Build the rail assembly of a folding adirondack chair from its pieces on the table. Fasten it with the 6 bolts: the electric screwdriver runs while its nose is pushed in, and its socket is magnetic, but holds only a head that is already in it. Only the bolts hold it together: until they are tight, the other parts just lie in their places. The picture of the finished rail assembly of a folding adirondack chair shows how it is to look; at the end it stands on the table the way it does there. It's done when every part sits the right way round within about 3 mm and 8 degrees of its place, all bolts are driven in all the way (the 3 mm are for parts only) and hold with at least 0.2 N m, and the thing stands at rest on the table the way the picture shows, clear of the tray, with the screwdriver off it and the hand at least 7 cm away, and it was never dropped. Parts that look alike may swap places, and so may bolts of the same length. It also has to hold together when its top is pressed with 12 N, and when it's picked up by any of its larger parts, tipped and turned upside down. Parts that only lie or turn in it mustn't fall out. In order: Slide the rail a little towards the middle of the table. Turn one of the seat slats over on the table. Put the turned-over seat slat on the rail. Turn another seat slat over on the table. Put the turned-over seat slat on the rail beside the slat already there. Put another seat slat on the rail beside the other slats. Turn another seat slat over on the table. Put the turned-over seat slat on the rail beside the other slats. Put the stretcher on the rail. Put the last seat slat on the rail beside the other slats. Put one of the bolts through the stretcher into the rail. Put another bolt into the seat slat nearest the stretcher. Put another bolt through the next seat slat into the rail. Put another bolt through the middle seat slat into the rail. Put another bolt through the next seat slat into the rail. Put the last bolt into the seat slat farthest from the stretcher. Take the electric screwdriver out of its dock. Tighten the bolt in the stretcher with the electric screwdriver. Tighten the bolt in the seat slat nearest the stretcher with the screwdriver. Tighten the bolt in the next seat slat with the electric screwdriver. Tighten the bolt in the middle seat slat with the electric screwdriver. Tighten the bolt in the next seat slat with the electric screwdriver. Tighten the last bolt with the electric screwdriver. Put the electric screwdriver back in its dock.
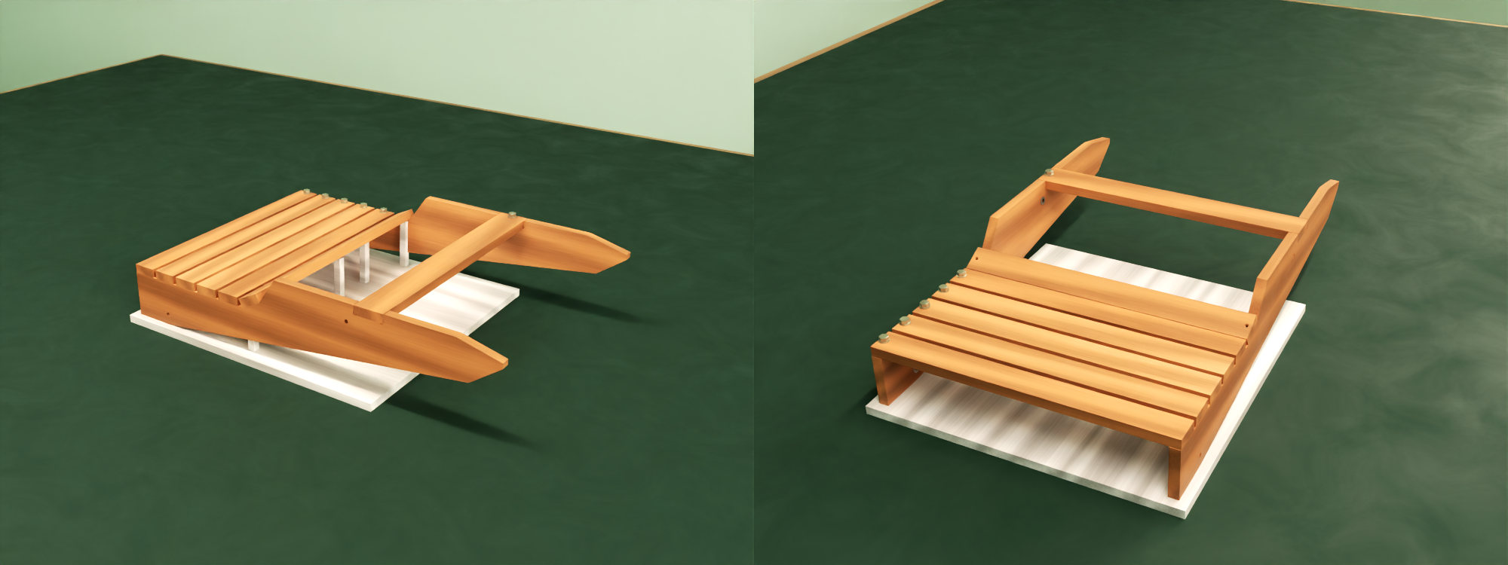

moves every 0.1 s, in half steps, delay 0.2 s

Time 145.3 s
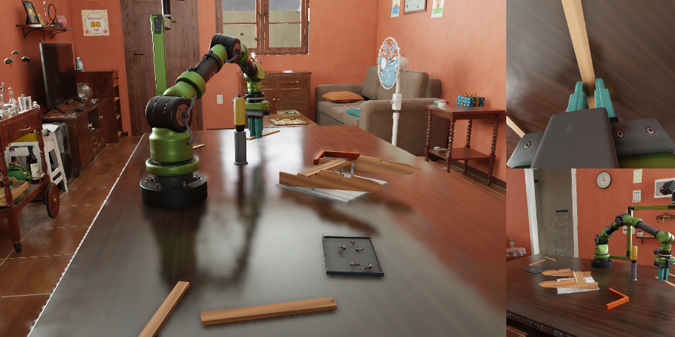C515 R504579663502600498577497436017e482499593

R531488469497536497500
R532486470499536496500
R531490472497536494500
R531490472497536494500
R532490470499536496500
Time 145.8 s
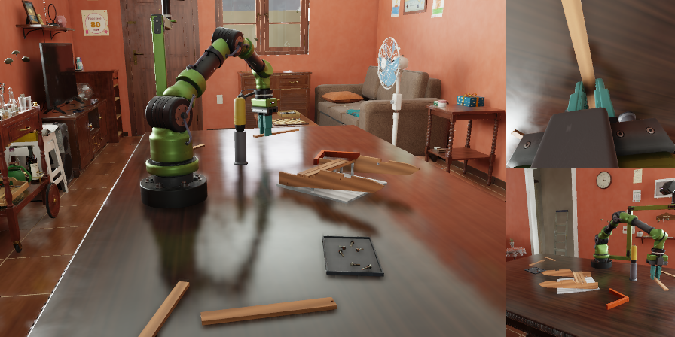C515 R513576655505600495551493414017e483494589

R532488470500536494500
R530490470500536494500
R528492469499536496500
R527492467499536496500
R527494464499536493500
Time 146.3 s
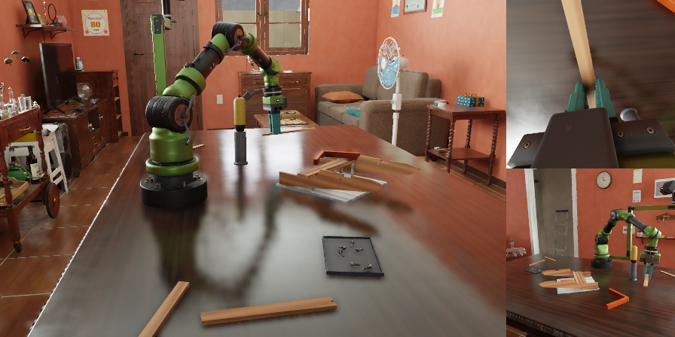C515 R522573647507599493519491402017e484490585

R528492466499536493500
R527492467499536493500
R524492467502536493500
R524492467502534493500
R525494466502534493500
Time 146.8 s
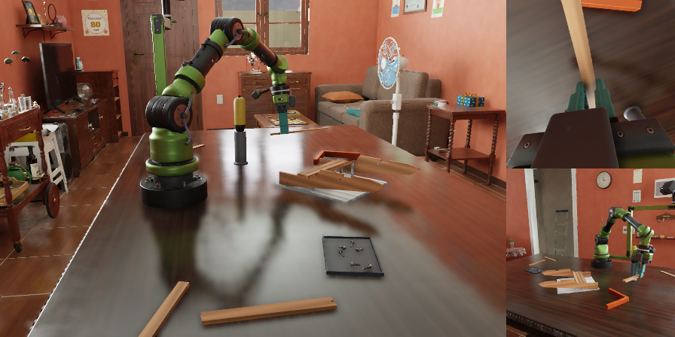C515 R529571638511599490484491402017e483487582

R523494466502536493500
R521494464500536492500
R523494466500536492500
R523494466502536493500
R521494464502534493500
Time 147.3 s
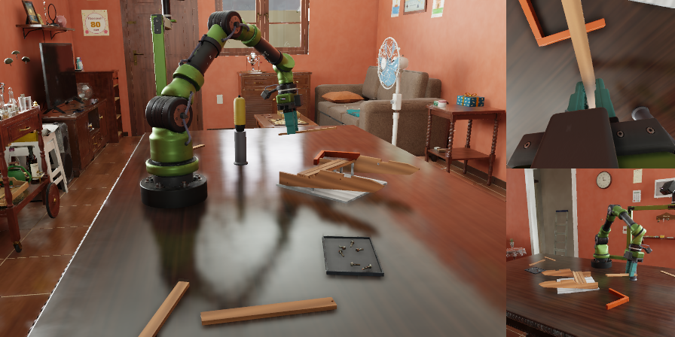C515 R535569628514598487452495412017e482483579

R518496464502534493500
R518496464502536490500
R518496464502536490500
R518494464503534492500
R518494464503534492500
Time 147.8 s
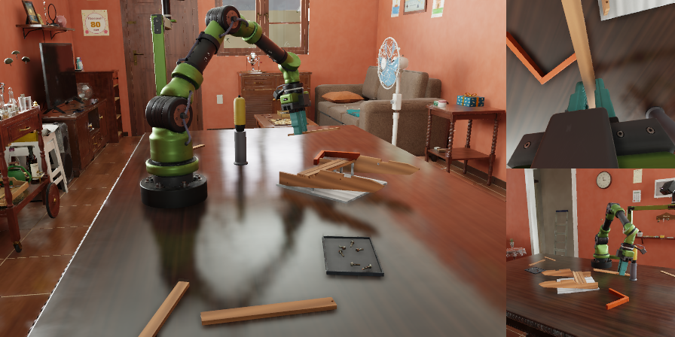C515 R540568618516597484426502433017e481481576

R516494464503536492500
R516496464502536490500
R516496464503534489500
R513496464505534490500
R511496462505534490500
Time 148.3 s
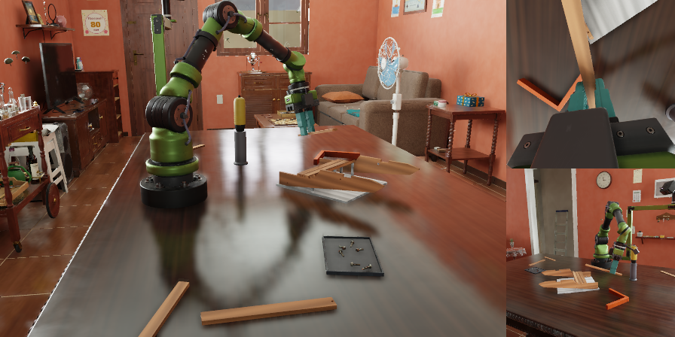C515 R545567608519596481408511461017e479478574

R511496462503534489500
R513496464503534489500
R514496465505534490500
R511498465505534490500
R510498464503534489500
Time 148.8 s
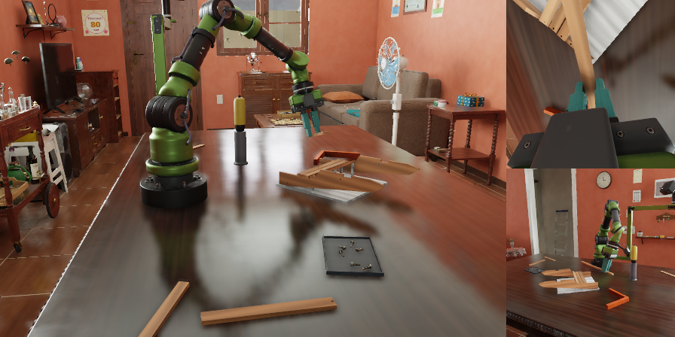C515 R548566598522595479403521493017e478476572

R506498462505534487500
R507498463506534489500
R507500463506534489500
R507500463506534489500
R506498465506534489500
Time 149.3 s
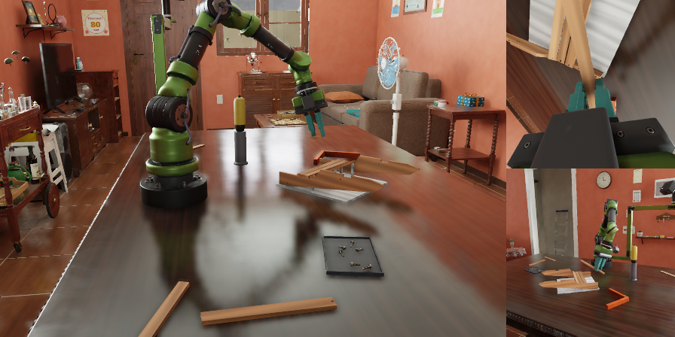C515 R551565588525594476408531526017e476474570

R506500465505534487500
R504502463505532487500
R501504466506530489500
R501510472505526490500
R502522479503520492500
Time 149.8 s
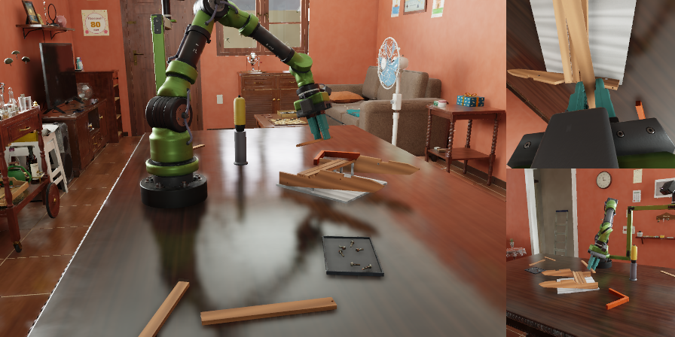C515 R552566578528592473425538554017e474473569

R502534485503512494500e513508505
R502540493501506499500
R500538497500502500500
R500526500
R500516500
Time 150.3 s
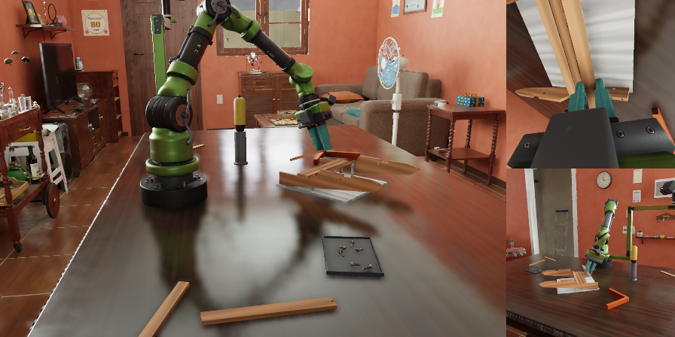C515 R552574575528592472433540562017e476475571

hold
hold
hold
hold
R500500500
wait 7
R500502500
R501506499
R501512499
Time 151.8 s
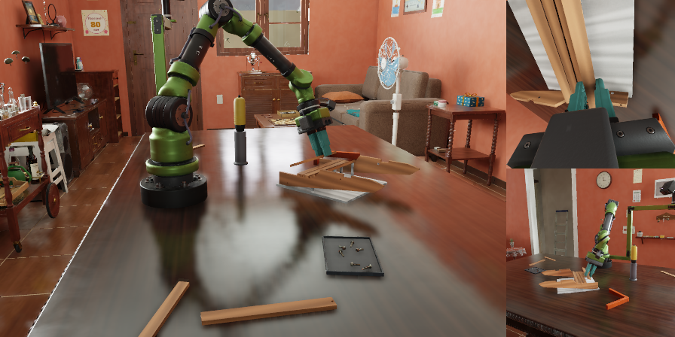C515 R552576575528592472433540562017e477476572

R501516499
R501516499
R501512501
R501508501
hold
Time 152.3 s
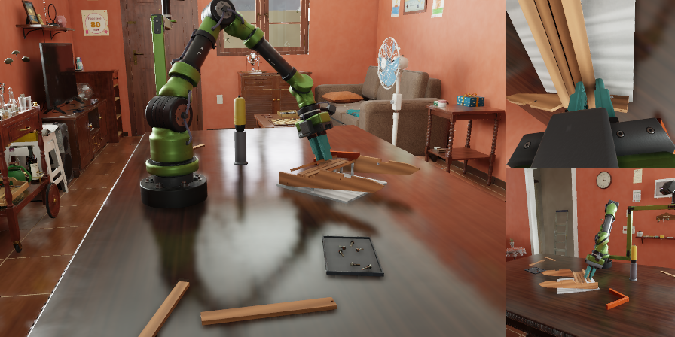C515 R553580575528592472433540562017e479478574

R500502500
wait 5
R500500500500500500515
R500500500500500500506
hold
hold
hold
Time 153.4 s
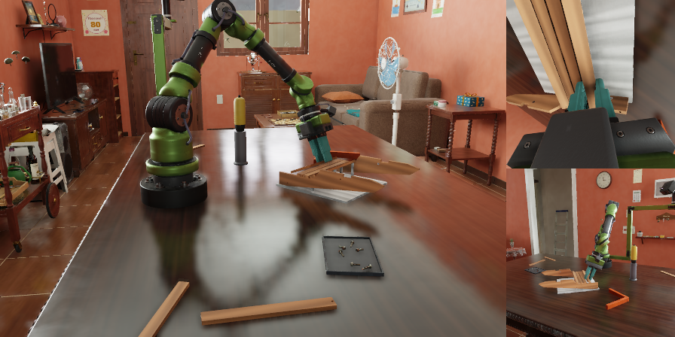C515 R553580575529592472433540562017e479478574

hold
hold
R500496500
R500486500
R501472501
R501464501
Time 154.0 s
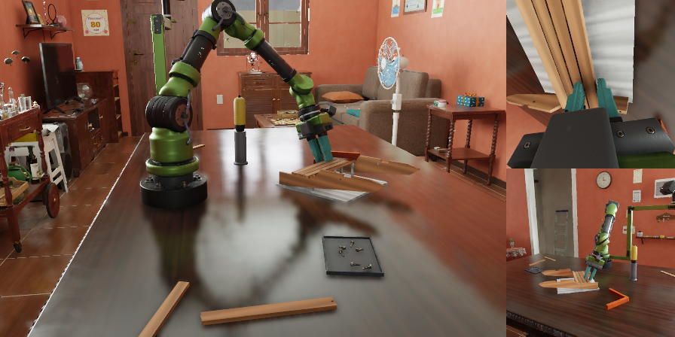C515 R553579575528592472433540562023e478477574

R500466500
R500474500
R500486500
hold
hold
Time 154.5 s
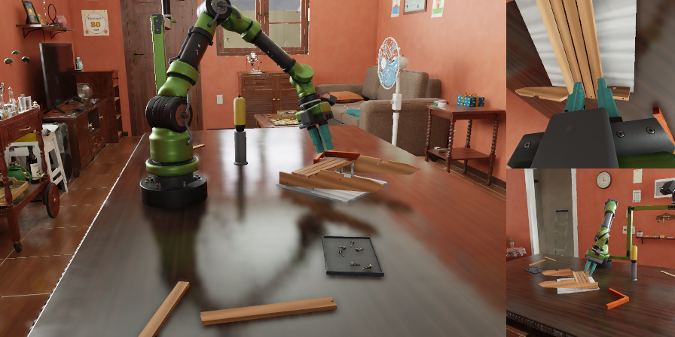C515 R553572575529592472433540562023e476475571

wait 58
R500500503500498500513
R501498510500496503500
R501496521498490504500
R500492535495480507500
R501490548495474510500
R501490557494470511500
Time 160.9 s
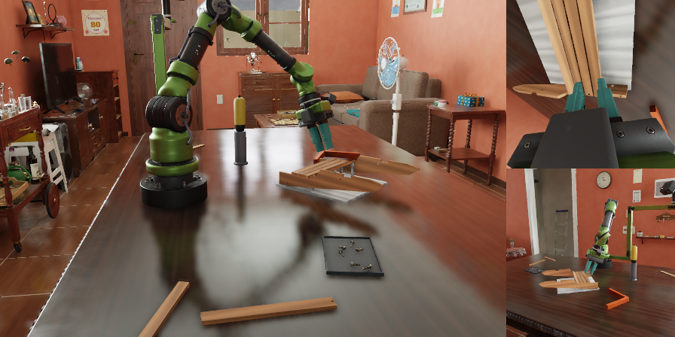C515 R553571578528592473428539558028e476475571

R496490561492468512500
R490492563492466512500
R487494563495466513500
R485494563495466513500
R485496563494466511500
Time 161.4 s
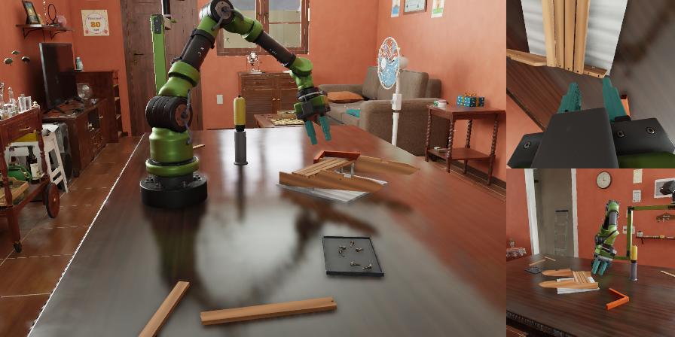C515 R552569594525593475411533531036e478478575

R482496563494466511500
R479496560495466513500
R475498561497466511500
R471498562497464511500
R466496561495464510500
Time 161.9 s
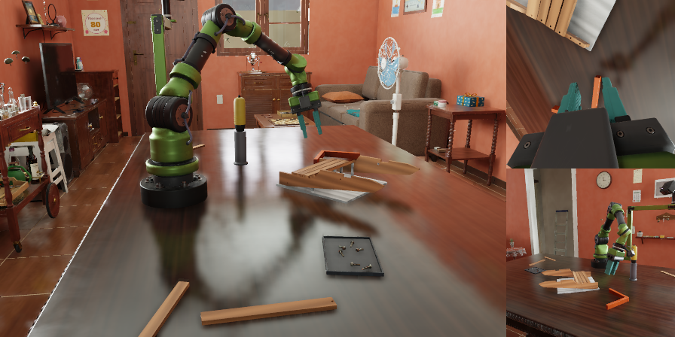C515 R547567611522595478403523500036e479482579

R466496558495466510500
R465498557497466511500
R464500555497466511500
R462500554495464510500
R458502552495464510500e502512511
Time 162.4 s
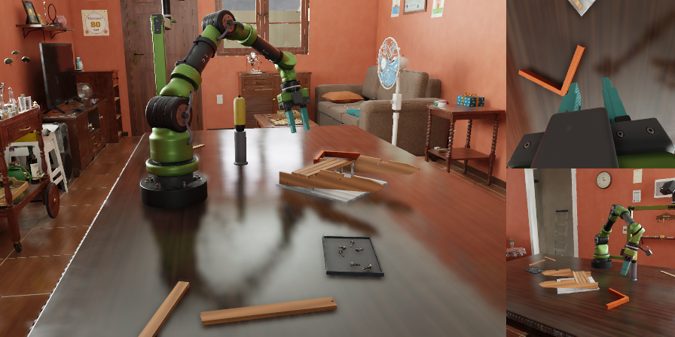C515 R538567627519596481406512467036e478485584

R454502548498466510500
R451500545498466510500e500506506
R449500545497464508500
R450500543497464508500e502510509
R446498544498464510500
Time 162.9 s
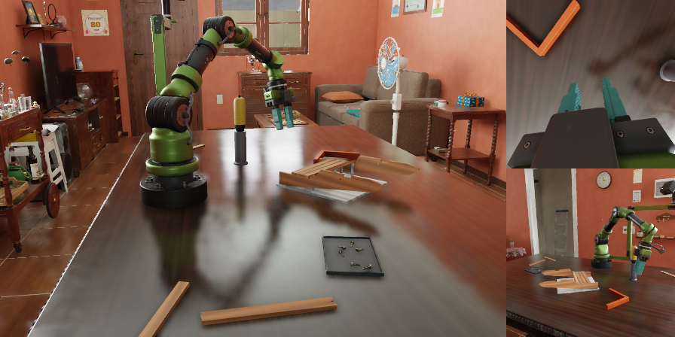C515 R525567641517597483422503437036e477488587

R447498540498466510500e500510508
R443502536497464508500e501508507
R444504530498464507500
R441502530500464508500e497504506
R439502529500464508500
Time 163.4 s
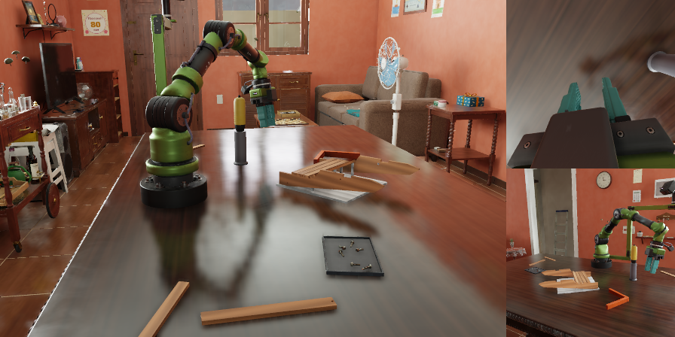C515 R510567652514598486448495415036e477490589

R441502527498466507500e497506508
R438502527498464507500e500510508
R440504523498464507500
R438506519500464508500
R436508516500464508500e497504506
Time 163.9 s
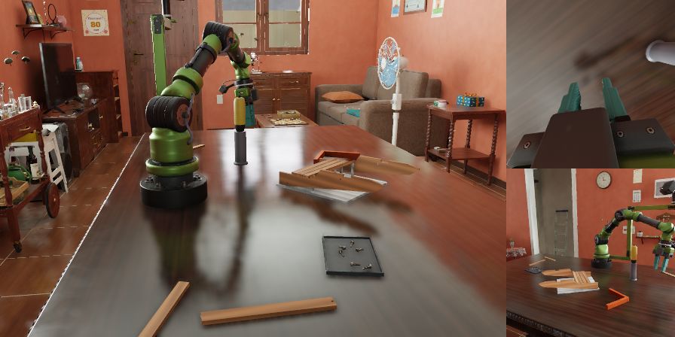C515 R494568659511599489480492402036e476492591

R433506513501464507500e503506503
R433506510500464506500
R433508507500464506500e498504504
R433508504500464506500
R435508500503464506500
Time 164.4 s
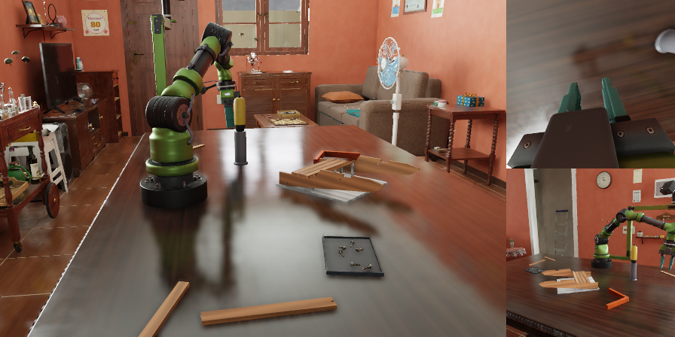C515 R476569663508599492514491401036e475493592

R431508499503464506500e493498501
R434508496500464506500e503506503
R435508492500464506500
R437508490503464506500
R435510489503464506500e496500501
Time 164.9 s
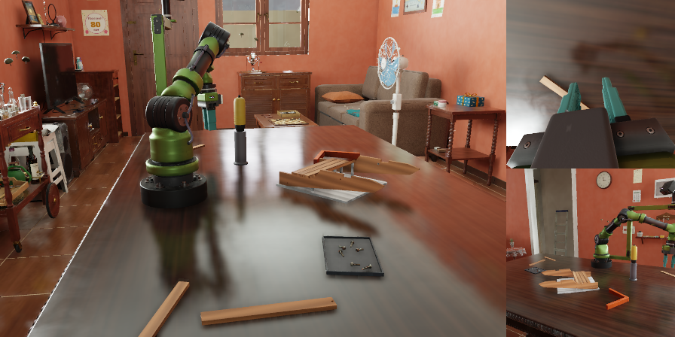C515 R458572663505600495547493412036e474493593

R437512485501464504500
R437512479501464504500
R439510478503466503500e501502501
R444510478503468503500
R455510481501474504500e504506504
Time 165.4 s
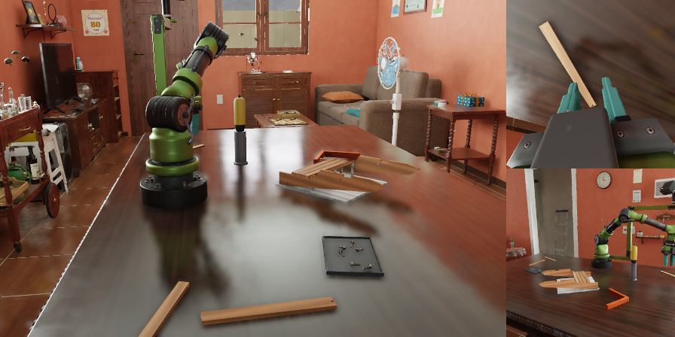C515 R440574658502600498575497433036e472493593

R468508486500482503500
R483506494501490501500
R492502497
hold
hold
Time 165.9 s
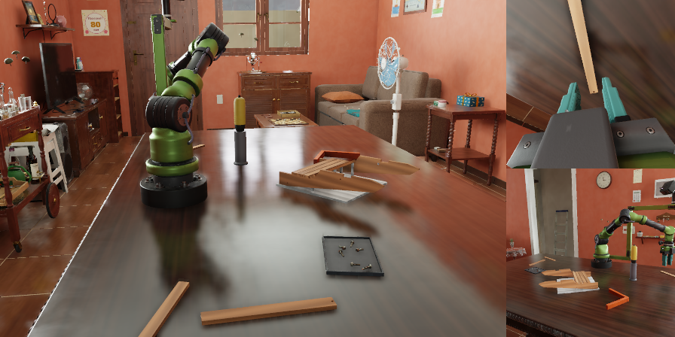C515 R431577655500600500585500448036e472493594

hold
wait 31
R497506494
R492514488
R484526477
R477542464
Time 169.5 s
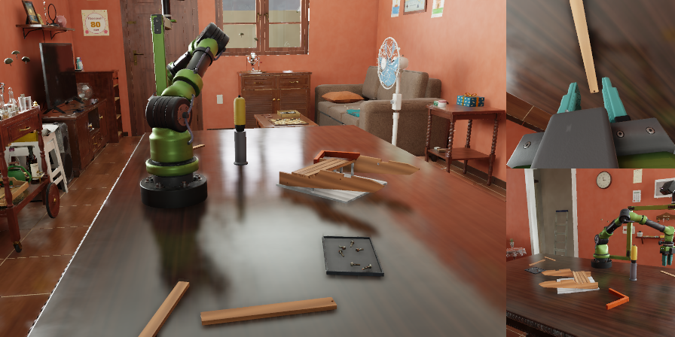C515 R431577654500600500585500448036e472493594

R478548461
R480546469
R488538481e505518512
R496530493
R499518499e511520509
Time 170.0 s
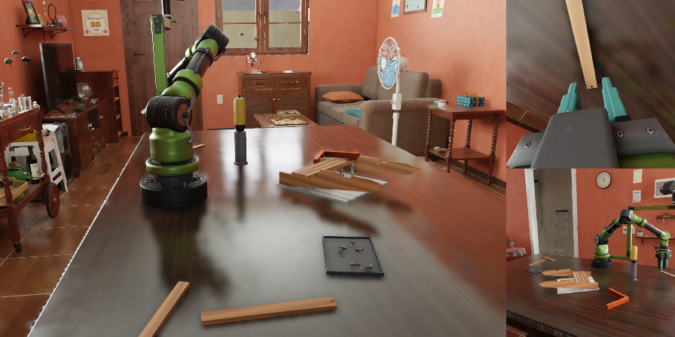C515 R425588646500600500585500448036e473495595

R500510500
hold
R501502501500500500464
hold
hold
hold
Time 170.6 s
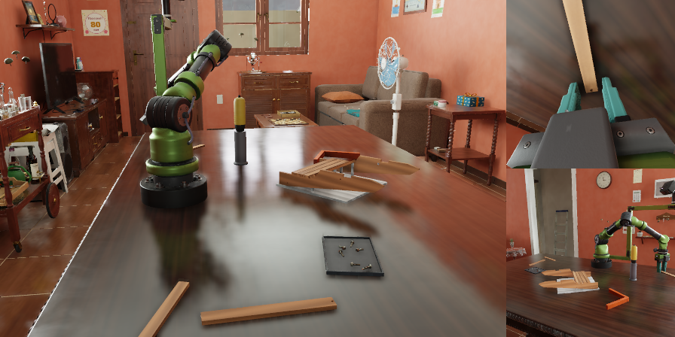C515 R425592645500600500585500448036e474498596

hold
R500502500
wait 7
R500500500
R499488499497500503500
R499472496493500504500e509498495
R496448493484500509500
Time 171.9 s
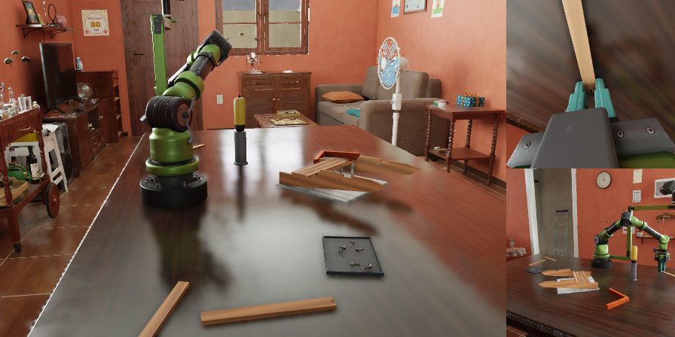C515 R425592645500600500585500448017e474498596

R492432488475500515500
R488424484472500517500
R483424475468500519500
R479426465467500520500e503500500
R476428459467500520500
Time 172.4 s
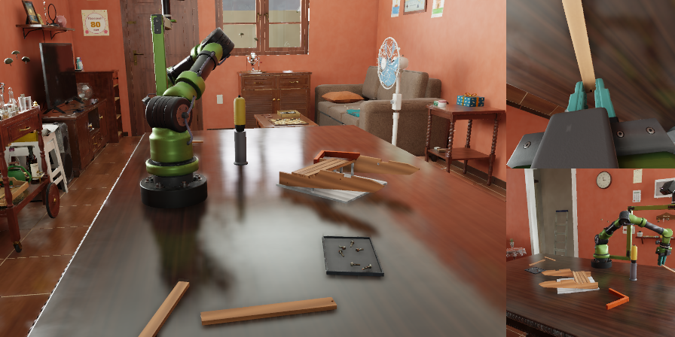C515 R423575642488597481585500448017e476496594

R475432455468500519500
R475436452468500519500
R474442448467500520500
R472446447467500520500e514510501
R472450447468500521500
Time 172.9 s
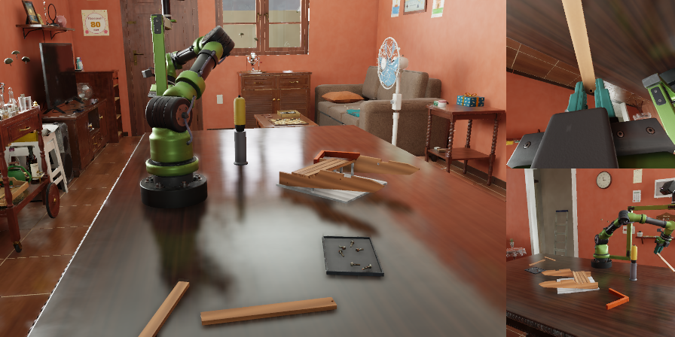C515 R417557630471584453585500447017e477496593

R472454447468500521500
R474460448467500520500
R474466451467500520500
R474474454468500519500
R476478457468500519500
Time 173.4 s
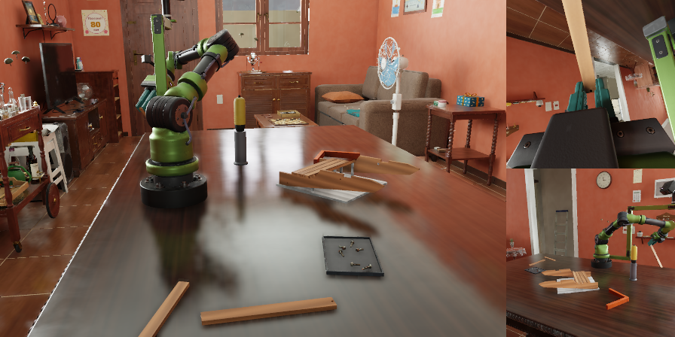C515 R409544616457559431585500447017e481499594

R480482461468500521500
R483488470468500521500
R487494477468500519500e515550516
R491500484470500517500
R495508491478500515500
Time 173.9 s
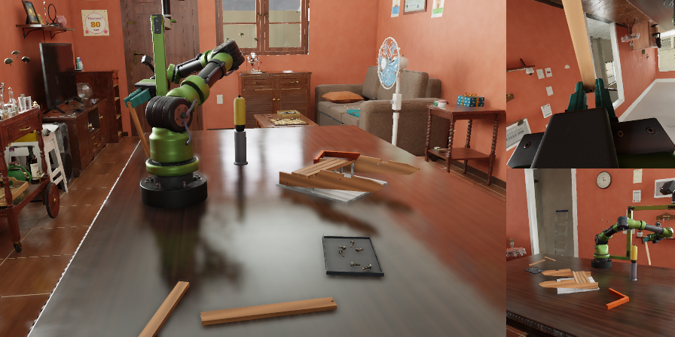C515 R404539605449527418585500448017e485509597

R497514494485500511500
R501516499493500504500
R507518507
R513514520504500496500
R520510533507500496500
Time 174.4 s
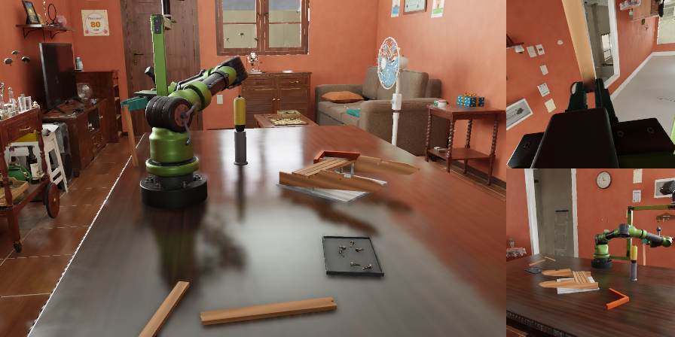C515 R403542604448509415585500448017e486516599

R525508542509500495500
R531514548512500492500
R532520549514500492500
R531526548517500489500
R528530545522500485500
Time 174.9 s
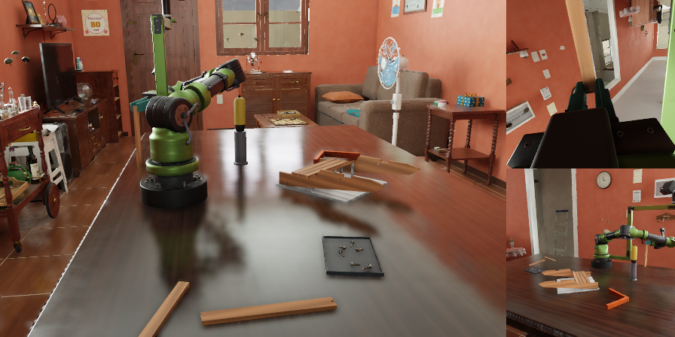C515 R409544614448516416585500447017e484518601

R527532541526500484500
R524534538532500481500
R523536536535500479500
R523538533535498479500
R523540533533498480500e496484496
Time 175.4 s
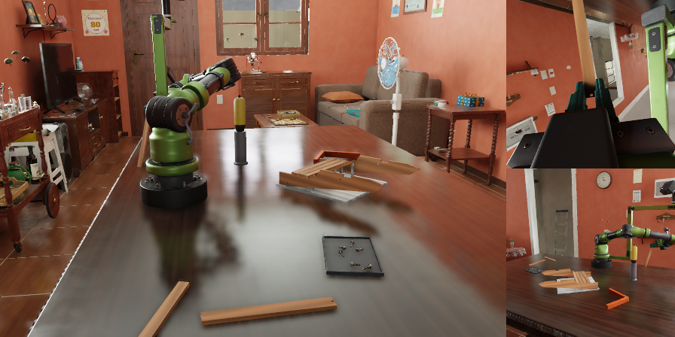C515 R417549625452539422585499447018e480515602

R521542532535500479500
R520544531535500479500
R519548529535500479500
R517548528533500477500
R515550525533500477500
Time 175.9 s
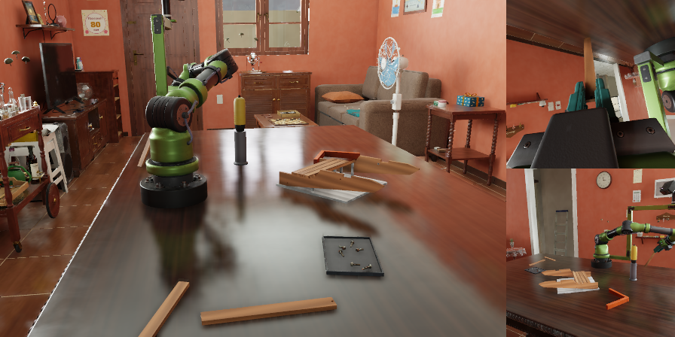C515 R423558635461568437585500447017e479510600

R513552523532498479500
R512552522533498480500e513494491
R513546523533500480500
R513548520533500480500
R512548516533500480500
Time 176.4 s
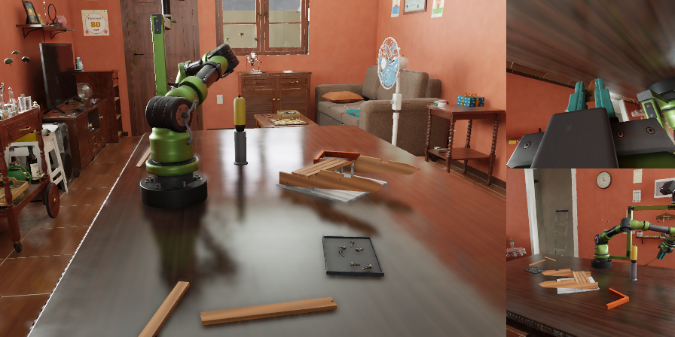C515 R427569642476589460585500448018e481507598

R511550515532500479500
R508550514531500480500
R505550512529500481500e504498496
R505548509526500484500
R504540507520500490500
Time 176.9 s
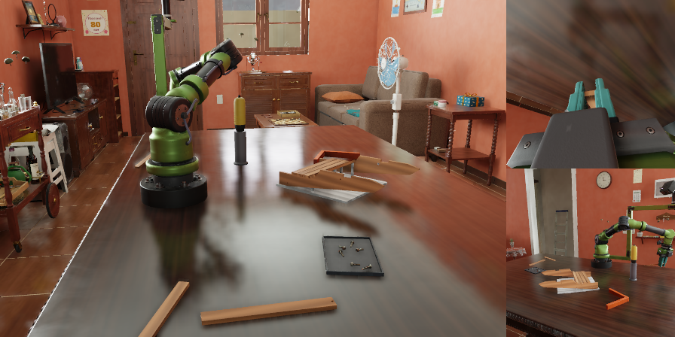C515 R430583646493599487585499447018e482504596

R503532506513500493500
R503522503
R501512501501500499514
R500506500501498499508
hold
